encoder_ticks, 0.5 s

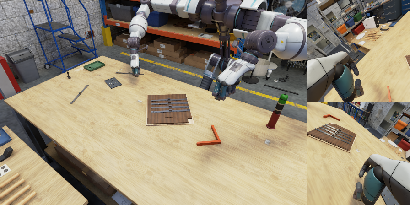R joints 83 93 -90 122 82 -33 -6, 475 -426 76, -13 1 -99, 82 56 -10, 9, tips 24 37 134, 26 79 135, 9 54 92. L joints 123 76 -93 113 76 -62 31, 691 388 354, 0 0 -100, -98 18 0, 5, tips 24 -40 133, 27 -76 135, 9 -55 93. Torso joints 472. Base. Camera 1368 659 844, -56 -57 -60, -70 71 -3
2994,3106,1027,3435,2984,1672,1982,9,24,37,134,26,79,135,9,54,92,3446,2916,992,3337,2918,1343,2397,5,24,-40,133,27,-76,135,9,-55,93,472,0,0,2048

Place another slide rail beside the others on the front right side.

3042,3192,962,3339,3230,1676,1687,9,24,37,134,26,79,135,9,54,92,3446,2915,995,3336,2918,1341,2397,6,24,-40,133,27,-76,135,9,-55,93,471,0,0,2048
